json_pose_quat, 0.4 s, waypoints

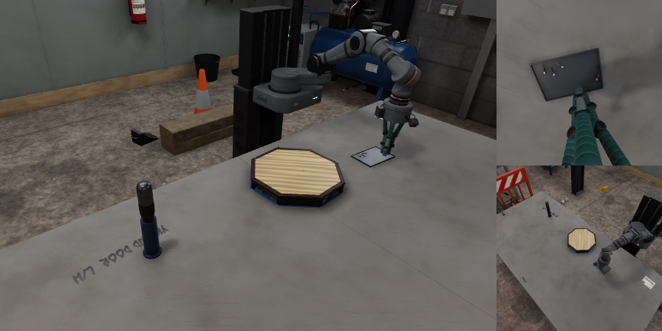R 602 -1 38, -1 0 -100, -41 91 0, 6. Base. Camera 1182 -1231 715, -63 58 -52, 66 75 4
{"arm": {"position": [0.602, -0.001, 0.038], "rotation": [0.004, 0.209, -0.978, 0.002], "gripper": 0.006}, "base": [0.000, 0.000, 0.000]}

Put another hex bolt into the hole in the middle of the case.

{"arm": {"position": [0.595, -0.023, 0.078], "rotation": [0.003, 0.208, -0.978, 0.001]}}
